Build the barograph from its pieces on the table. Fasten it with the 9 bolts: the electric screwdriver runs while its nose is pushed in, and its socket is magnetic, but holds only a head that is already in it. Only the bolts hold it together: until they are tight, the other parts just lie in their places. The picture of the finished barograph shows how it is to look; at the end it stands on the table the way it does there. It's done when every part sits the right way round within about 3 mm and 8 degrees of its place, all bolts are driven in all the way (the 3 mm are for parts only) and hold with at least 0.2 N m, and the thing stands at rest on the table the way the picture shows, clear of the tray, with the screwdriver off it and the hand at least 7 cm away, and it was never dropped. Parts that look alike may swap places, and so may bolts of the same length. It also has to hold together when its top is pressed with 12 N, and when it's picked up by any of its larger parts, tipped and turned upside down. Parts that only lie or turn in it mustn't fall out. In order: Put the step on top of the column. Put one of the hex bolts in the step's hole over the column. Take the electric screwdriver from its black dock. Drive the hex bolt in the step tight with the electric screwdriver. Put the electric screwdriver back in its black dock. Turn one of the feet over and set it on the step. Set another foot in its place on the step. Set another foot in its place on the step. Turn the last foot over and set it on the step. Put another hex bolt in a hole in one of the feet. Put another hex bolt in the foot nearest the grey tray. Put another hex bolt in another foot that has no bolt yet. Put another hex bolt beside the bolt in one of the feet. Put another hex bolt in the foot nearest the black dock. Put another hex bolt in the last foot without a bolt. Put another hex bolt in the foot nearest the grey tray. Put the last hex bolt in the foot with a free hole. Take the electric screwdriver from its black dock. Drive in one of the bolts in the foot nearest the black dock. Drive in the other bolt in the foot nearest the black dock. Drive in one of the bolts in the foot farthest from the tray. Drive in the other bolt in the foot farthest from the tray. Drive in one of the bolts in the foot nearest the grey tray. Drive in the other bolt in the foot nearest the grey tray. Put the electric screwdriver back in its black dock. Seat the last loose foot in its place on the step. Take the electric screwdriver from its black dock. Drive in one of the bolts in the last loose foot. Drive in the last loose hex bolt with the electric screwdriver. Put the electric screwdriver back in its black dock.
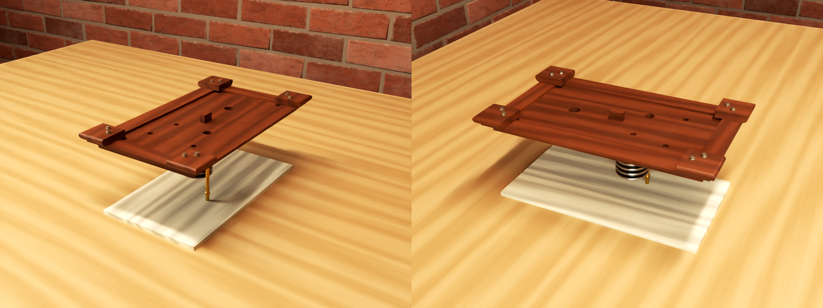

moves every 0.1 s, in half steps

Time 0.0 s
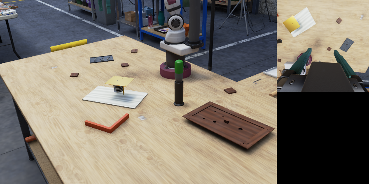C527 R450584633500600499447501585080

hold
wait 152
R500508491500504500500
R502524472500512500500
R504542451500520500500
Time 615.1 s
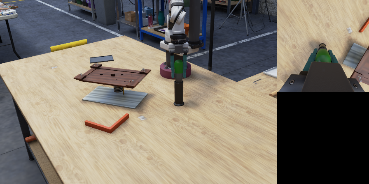C527 R533640543500598480400501507037

R497500499500500500490
R497500499499500503490
R497500499499500503490
hold
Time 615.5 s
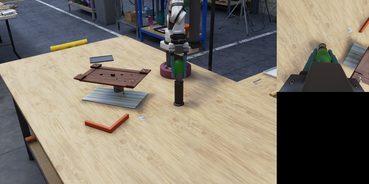C527 R533640543499598480400501507037

hold
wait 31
R497492499
R499466498
R501442497
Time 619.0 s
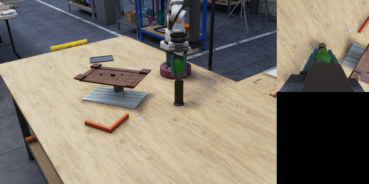C527 R533638543499598480400501507037

R502432499
R500432500
R502432499
R502432499
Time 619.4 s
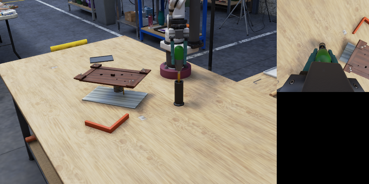C527 R533622543499598479400500507037

R502432499
R496436500
R485452505500504500500
R471468513500512500500
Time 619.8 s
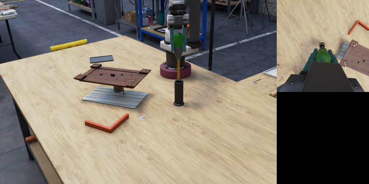C527 R532610543499598479400501508037

R449480524500522500500
R430486535500528500500
R421488542500532500500
R416490547501534502500
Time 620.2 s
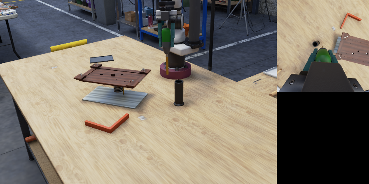C527 R519606550496598479404502527037

R418488551501534502500
R424486554501532502500
R435488553501530502500
R449492546501528502500
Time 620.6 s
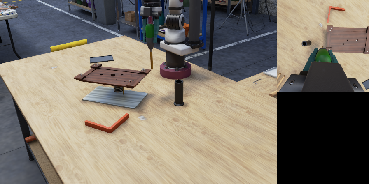C527 R503604561492598480413503549037

R465500533501520502500
R481508521501510502500
R491506509501504502500
hold
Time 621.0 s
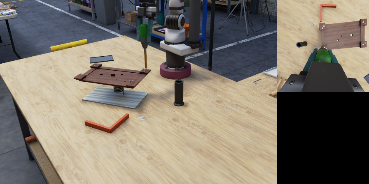C527 R498605566489598481418502557037

hold
hold
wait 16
R499498503
R493498508
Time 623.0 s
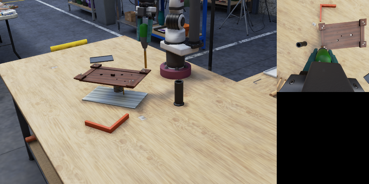C527 R498605566489598481418502557037

R488500513
R490504512
R495506507
R496506502
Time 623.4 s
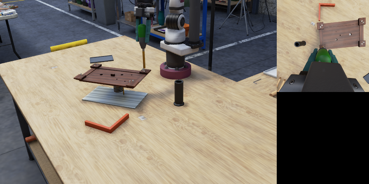C527 R496606569489598481418502557037

R497506499
R500506500
R502504499
R502502499
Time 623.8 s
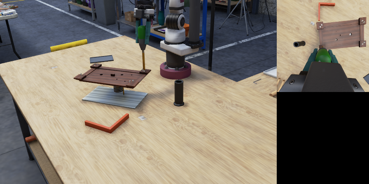C527 R496608569489598481418501557037

R502502499
R500504500
hold
hold
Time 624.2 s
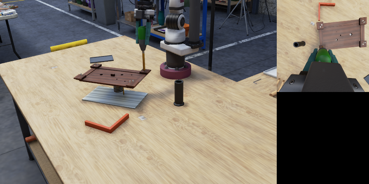C527 R496608568489598481418502557037

R500502500
hold
R501502502
hold
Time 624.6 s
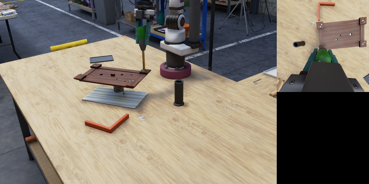C527 R496608569489598481418501557037

R500504500
hold
hold
R500504500
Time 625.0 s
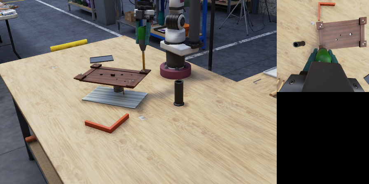C527 R496608569489598481418501557037

hold
R500504500
R500506500
hold
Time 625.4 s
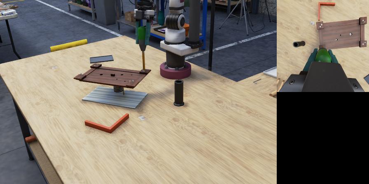C527 R496609569489598481418501557037

hold
hold
hold
hold
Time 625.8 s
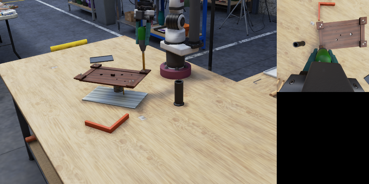C527 R496609569489598481418501557037

hold
hold
hold
hold
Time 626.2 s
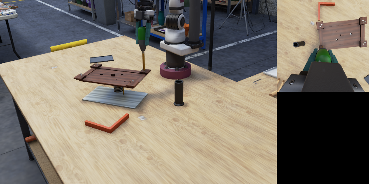C527 R496609569489598481418501557037

hold
hold
hold
hold
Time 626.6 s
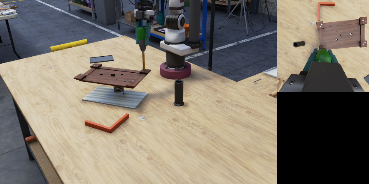C527 R496609569489598481418501557037

hold
hold
hold
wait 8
R500506500
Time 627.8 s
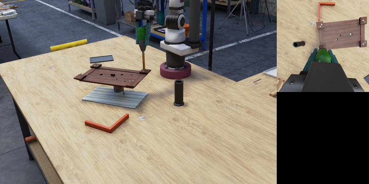C527 R496609569489598481418501557037

hold
hold
R500506500
hold
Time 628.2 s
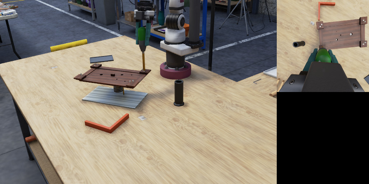C527 R496609569489598481418501557037

hold
hold
hold
hold
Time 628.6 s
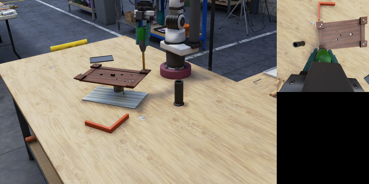C527 R496609569489598481418501557037

hold
hold
hold
hold
